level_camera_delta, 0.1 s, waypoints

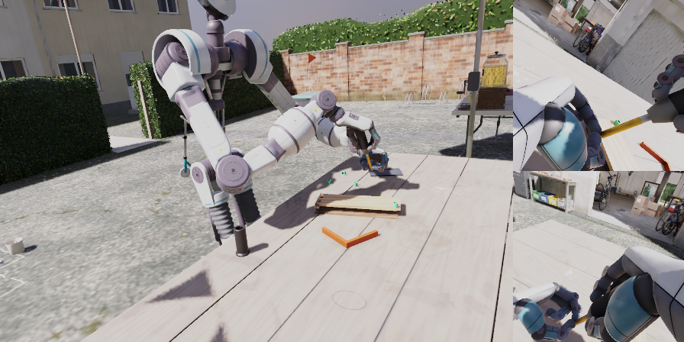R 394 364 1318, 23 93 27, 88 -8 -47, 24, tips 24 36 153, 33 79 153, 8 82 153. L 431 480 1342, -48 36 -80, -86 -2 51, 0, tips 23 -51 133, 28 -67 135, 9 -55 82. Base. Camera 1352, -3 31 95, 99 11 0

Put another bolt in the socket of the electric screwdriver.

R501502500500500500485t501526491i499490497m500487495 L499498499501501499501t503498499i500503499m500500500 B500500500
